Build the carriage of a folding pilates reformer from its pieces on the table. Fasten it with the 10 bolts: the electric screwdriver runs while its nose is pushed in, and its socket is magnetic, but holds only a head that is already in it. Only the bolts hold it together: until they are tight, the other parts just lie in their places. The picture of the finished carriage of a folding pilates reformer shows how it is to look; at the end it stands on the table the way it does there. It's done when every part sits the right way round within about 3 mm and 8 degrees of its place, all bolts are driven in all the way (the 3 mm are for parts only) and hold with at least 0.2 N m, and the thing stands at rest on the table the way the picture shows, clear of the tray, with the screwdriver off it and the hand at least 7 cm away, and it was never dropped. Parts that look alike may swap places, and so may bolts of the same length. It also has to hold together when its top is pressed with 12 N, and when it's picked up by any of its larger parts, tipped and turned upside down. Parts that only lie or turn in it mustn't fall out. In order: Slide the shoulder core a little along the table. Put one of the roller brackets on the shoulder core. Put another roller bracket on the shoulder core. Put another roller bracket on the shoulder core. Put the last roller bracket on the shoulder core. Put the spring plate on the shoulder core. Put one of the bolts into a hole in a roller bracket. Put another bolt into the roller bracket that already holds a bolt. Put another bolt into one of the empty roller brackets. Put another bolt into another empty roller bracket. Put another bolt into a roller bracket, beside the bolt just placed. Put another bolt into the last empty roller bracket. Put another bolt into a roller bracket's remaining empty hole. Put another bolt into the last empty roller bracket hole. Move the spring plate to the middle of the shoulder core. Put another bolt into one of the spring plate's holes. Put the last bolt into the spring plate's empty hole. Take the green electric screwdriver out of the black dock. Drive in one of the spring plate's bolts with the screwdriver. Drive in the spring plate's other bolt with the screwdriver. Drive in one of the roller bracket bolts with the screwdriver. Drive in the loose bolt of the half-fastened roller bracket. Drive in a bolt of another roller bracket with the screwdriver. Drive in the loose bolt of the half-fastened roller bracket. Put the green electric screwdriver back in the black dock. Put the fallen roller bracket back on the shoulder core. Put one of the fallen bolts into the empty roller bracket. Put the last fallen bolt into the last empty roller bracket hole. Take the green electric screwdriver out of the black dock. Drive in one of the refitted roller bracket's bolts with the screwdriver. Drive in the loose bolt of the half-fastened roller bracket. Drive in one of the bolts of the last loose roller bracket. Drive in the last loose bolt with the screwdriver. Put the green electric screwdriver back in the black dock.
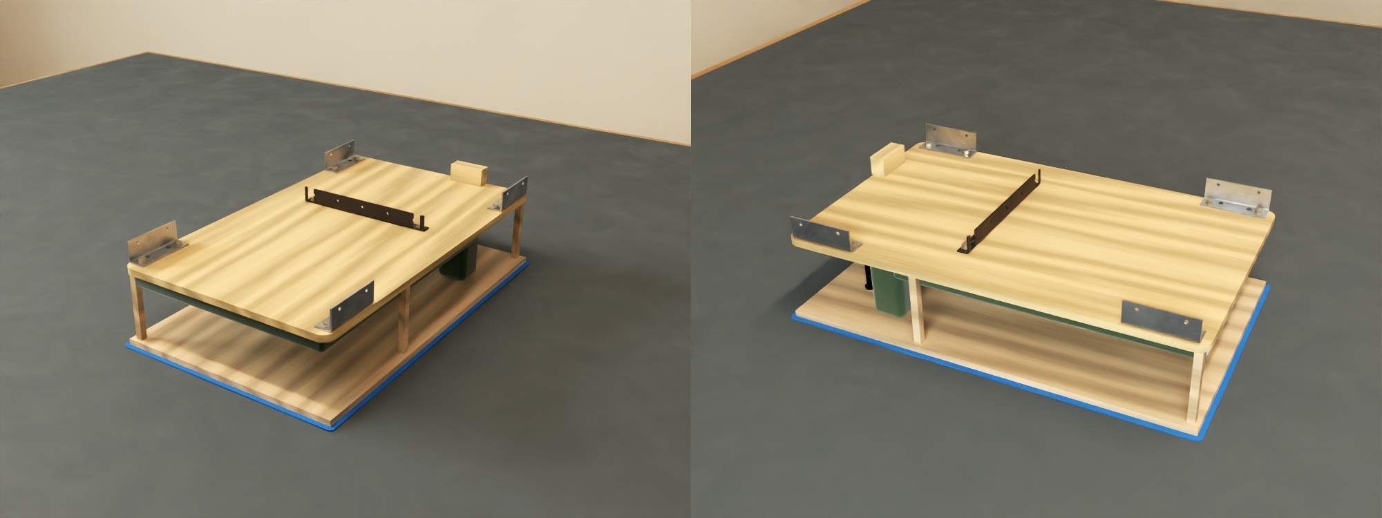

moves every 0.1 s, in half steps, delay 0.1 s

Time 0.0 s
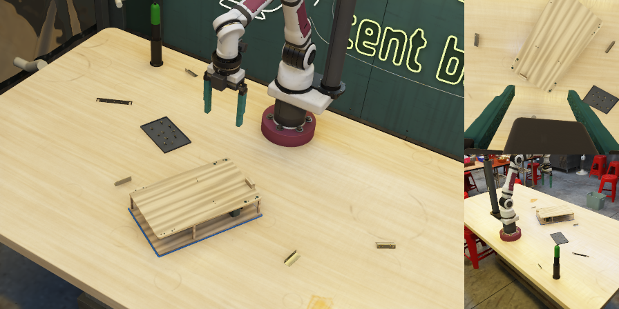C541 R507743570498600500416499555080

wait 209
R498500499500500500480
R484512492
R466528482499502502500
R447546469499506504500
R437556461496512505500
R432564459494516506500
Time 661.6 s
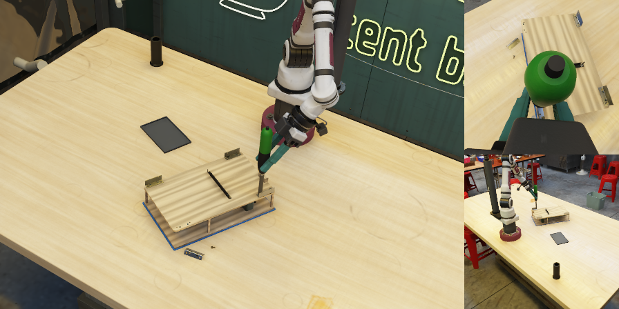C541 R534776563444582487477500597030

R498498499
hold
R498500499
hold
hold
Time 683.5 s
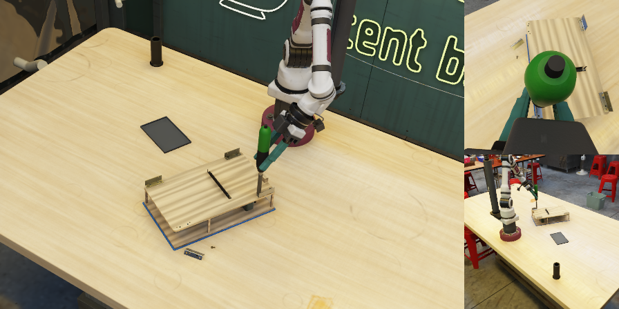C541 R533775563445582483471501596030

R500492500
R502490501
R504490499
R506490500
R506492500
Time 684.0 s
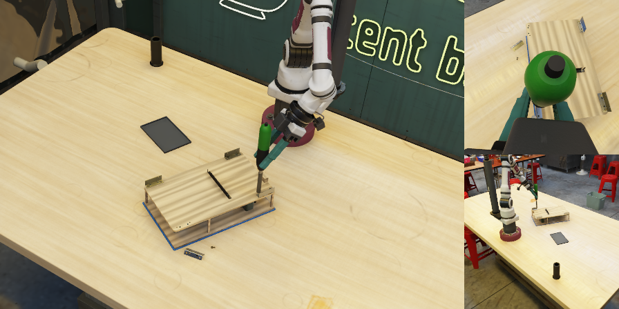C541 R533773563445581482471501596030

R506494500
hold
hold
R500498500
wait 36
R500500500
R497502501
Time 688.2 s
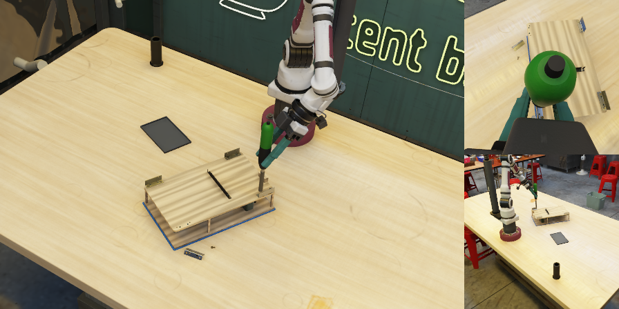C541 R534772563445581482471501596030

R496502501
R496502499
R498504499
R500506500
R500506500
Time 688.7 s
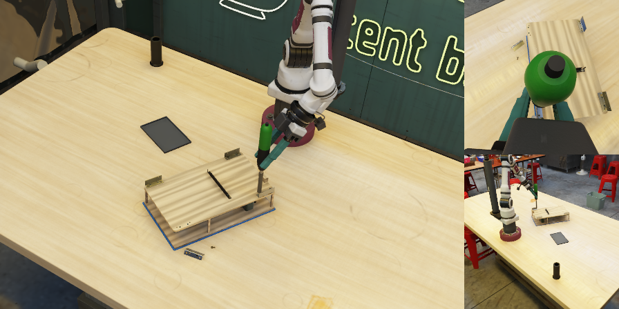C541 R533773563445581482471501596030

R500504500
R500502500
hold
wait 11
R500502500
R500504500
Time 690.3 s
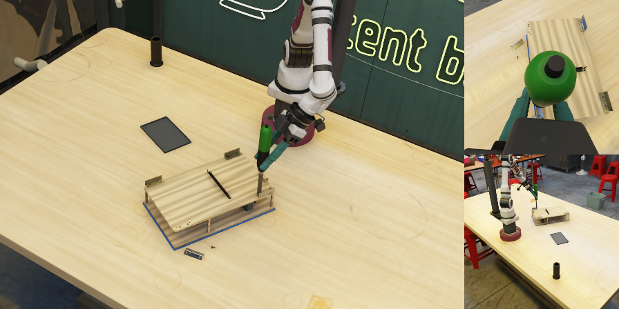C541 R533774563445581482471501596030

R500504500
hold
R497502501
hold
R496502501
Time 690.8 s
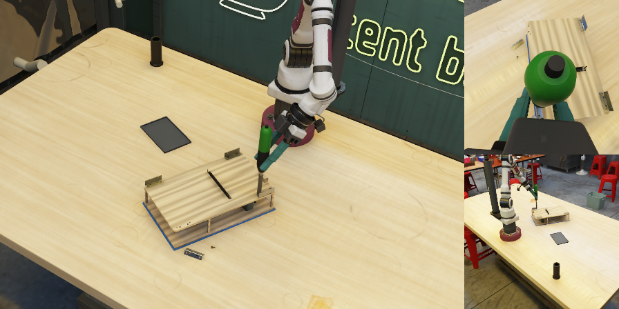C541 R533775563445581482471501596030

hold
hold
R496502501
hold
hold
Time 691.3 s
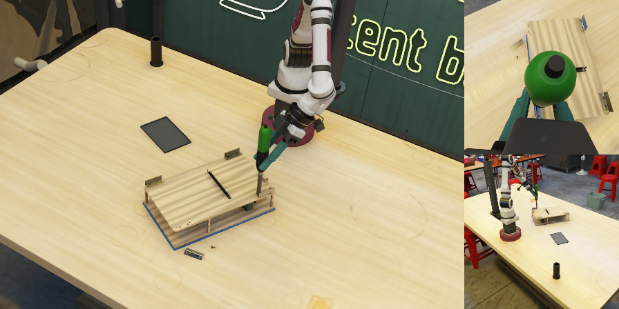C541 R532775563445582482471501596030

R500502500
hold
hold
R500500500
R500496500
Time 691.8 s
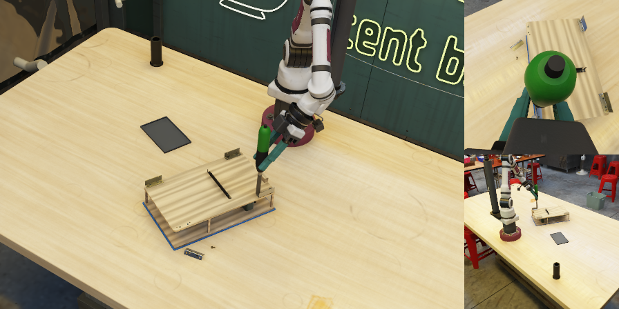C541 R532775563445581482471501596030

R500494500
R500492500
R502490501
R506490500
R508490501
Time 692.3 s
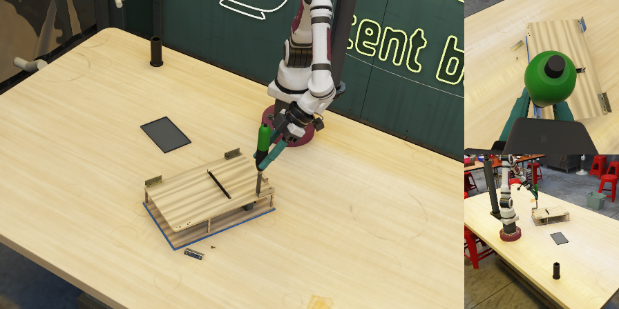C541 R532773563445581482471501596030

R508492501
R506494500
hold
hold
hold
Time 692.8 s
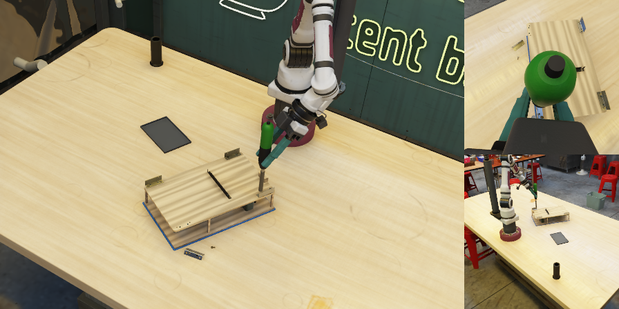C541 R534772563445581482471501596030

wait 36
R501498503
R511490506
R519482511
R528488516
R531500519
R526508516
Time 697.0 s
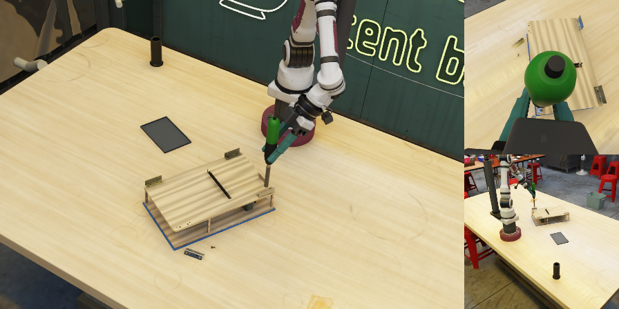C541 R538770565445581482471501596030

R516510510503500499500
R507508505
hold
hold
hold
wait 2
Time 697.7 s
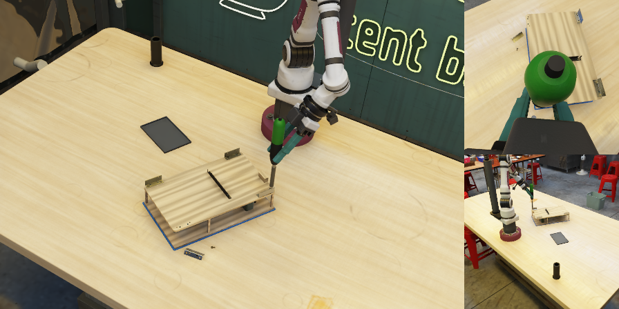C541 R541772568445582483471500596030

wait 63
R497496503498500499500
R488482515494504500500
R475470534492514499500
R458472559492534497500
R442482581495554496500
R440490591497564497500
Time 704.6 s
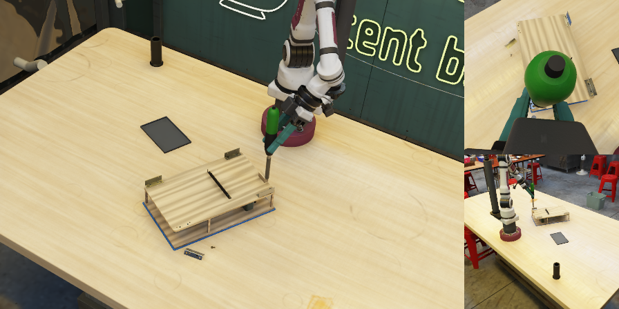C541 R536768574444582485482506598030

R445496595498570499500
R455502597500572500500
R463508593504568499500
R471514577508552501500
R480518557511536500500
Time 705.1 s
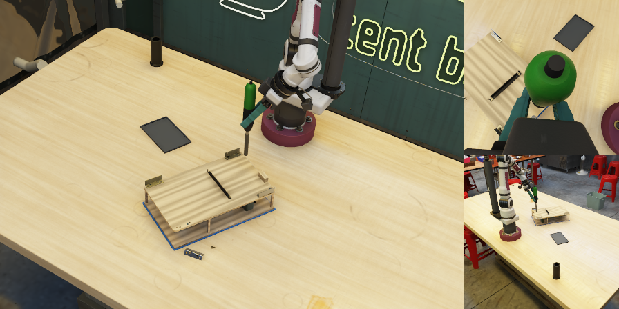C541 R524767597447583516540508591030

R490518528511518500500
R495516509509506499500
R498510499
R500502500502500501500
hold
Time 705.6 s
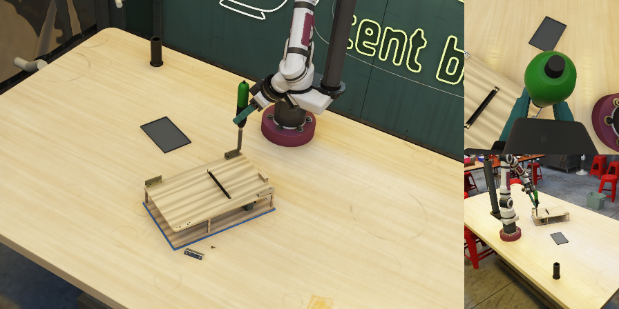C541 R521772604452582531554501584030

hold
R500500500
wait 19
R500500500
R498504499499498497500
R498508499
R501508498
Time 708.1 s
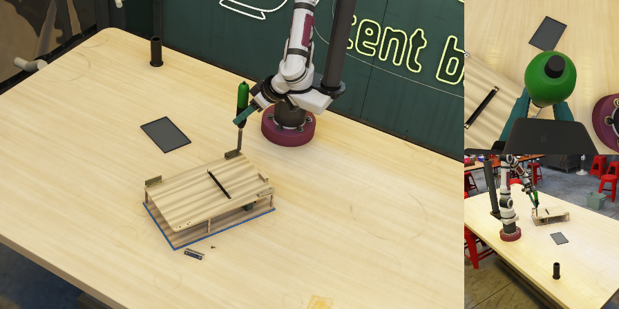C541 R521772604452582530554501584030

R501506498
R500506500
hold
hold
hold
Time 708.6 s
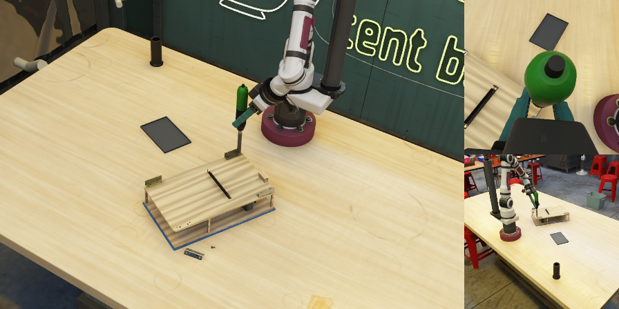C541 R521774604452582530553501585030

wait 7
R501500498
R500506500
R500510500
hold
hold
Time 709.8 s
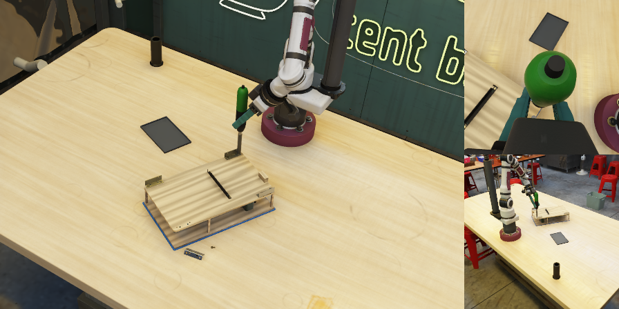C541 R521775604452582530554501584030

R500500500500504500500
R500500500500508500500
R500500500500508500500
R499502502500506500500
R499504502500504500500
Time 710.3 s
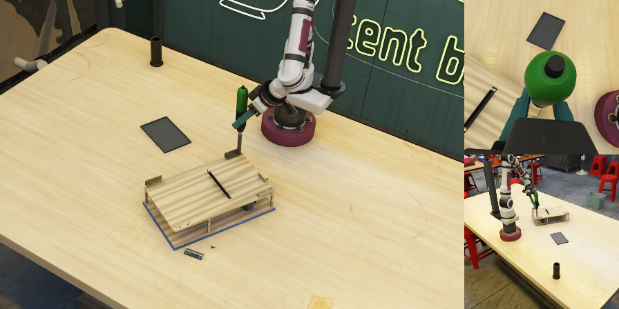C541 R521775604453582532557500582030

R500508500
hold
hold
hold
hold
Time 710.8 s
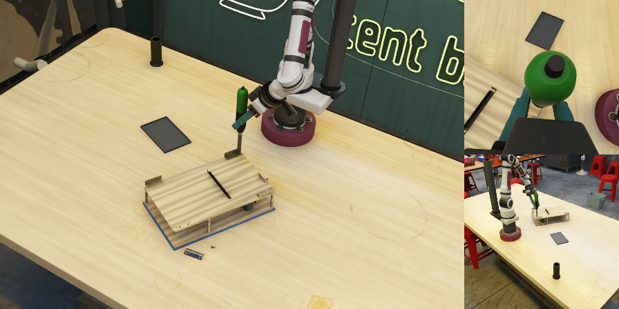C541 R521776604454582533559500581030

hold
hold
hold
hold
hold
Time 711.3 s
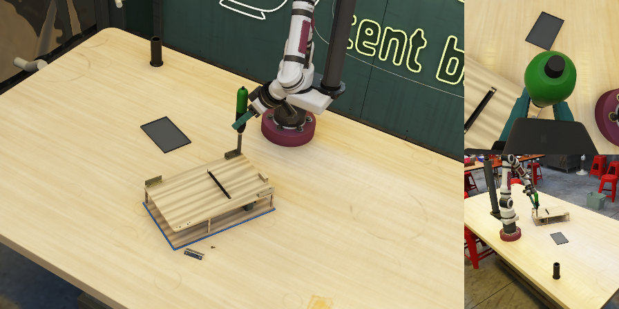C541 R521776604454582533558500581030

hold
hold
hold
hold
R499506502
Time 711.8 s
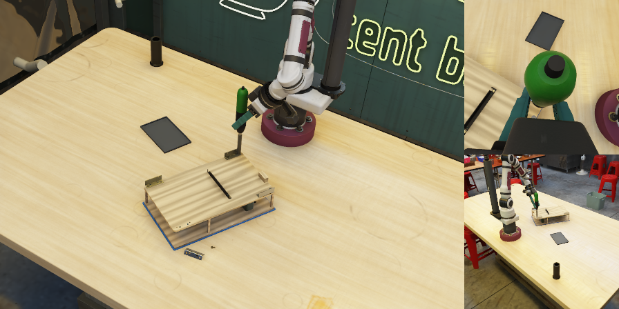C541 R521776604454582533558500581030

hold
hold
R500504500
hold
hold
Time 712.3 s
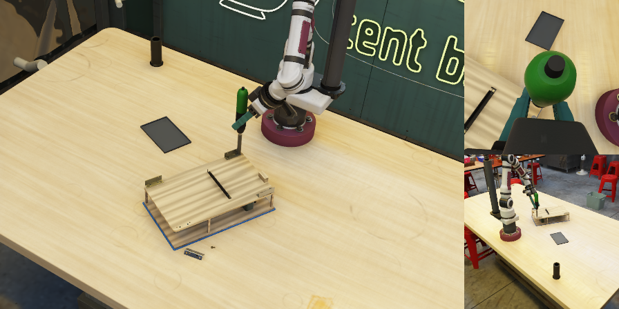C541 R521776604454582533559500581030

hold
hold
hold
hold
hold
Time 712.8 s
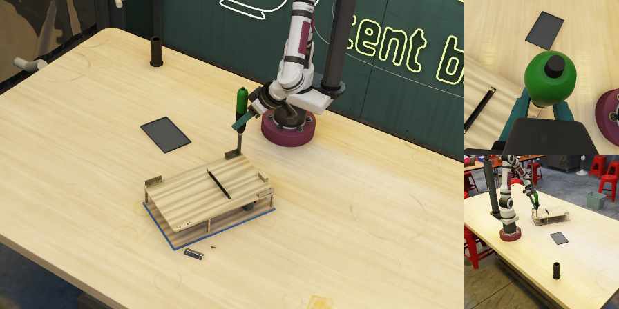C541 R521776604454582533559500581030

R499506502
hold
hold
hold
hold
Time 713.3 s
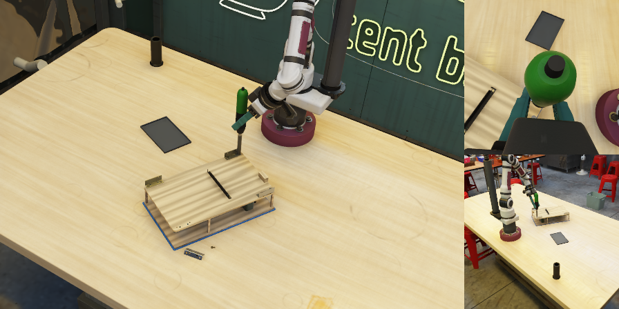C541 R521777604454582533559500581030

hold
hold
hold
R500506500
hold
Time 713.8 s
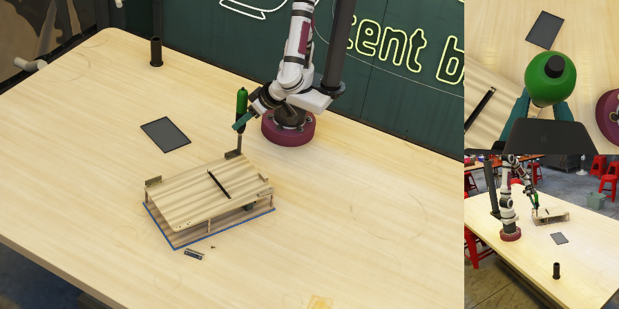C541 R521777604454582533558500581030

hold
hold
hold
hold
hold
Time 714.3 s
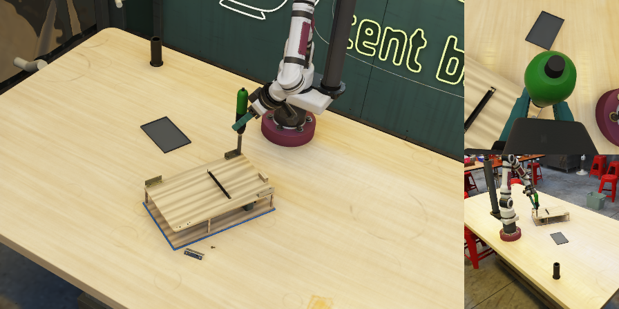C541 R521777604454582533558500581030

hold
hold
hold
hold
hold
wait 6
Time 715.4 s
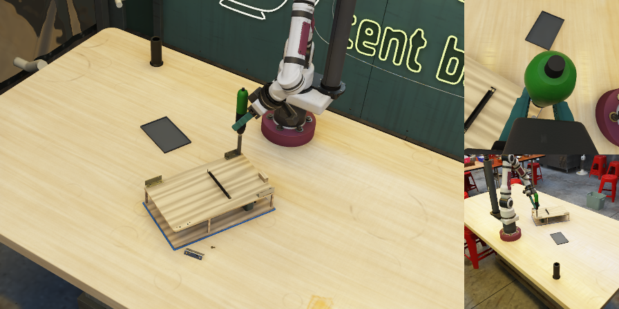C541 R521777604454582533559500581030

hold
hold
hold
R499498502
R499494502
R499492502
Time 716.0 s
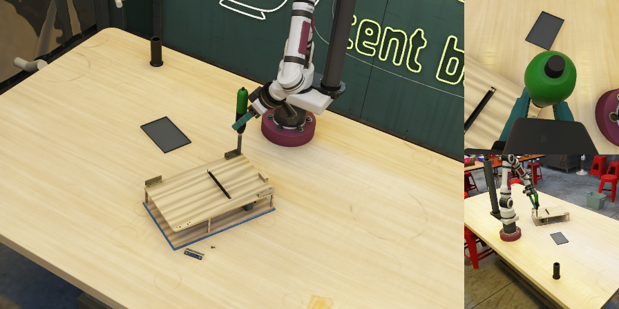C541 R521776604454582533558500581030

R500490500
R500488500
hold
hold
hold
hold
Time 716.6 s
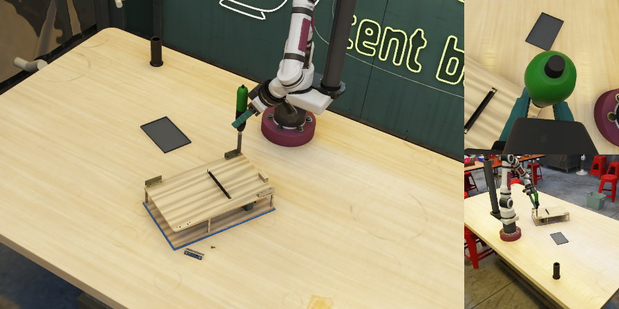C541 R521775604454582533558500581030

hold
hold
hold
hold
hold
hold
hold
hold
hold
hold
hold
R500498500
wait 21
R498496499
R493484495499498504500
R486474491497496508500
R480480484497494509500
R474492482497494509500
R479502486497496508500
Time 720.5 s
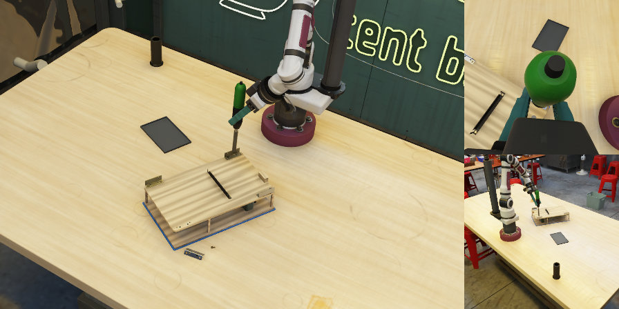C541 R518771602449581530556505583030

R486504491
R493502495499498502500
hold
hold
hold
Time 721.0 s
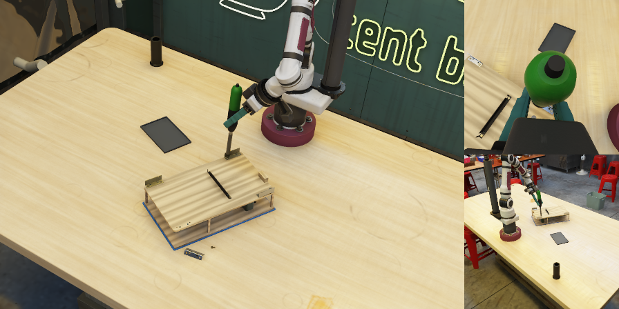C541 R515772600446580528554507584030

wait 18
R500502500500504500500
R500504500501508498500
R500506500501508498500
R501508498
R500508500
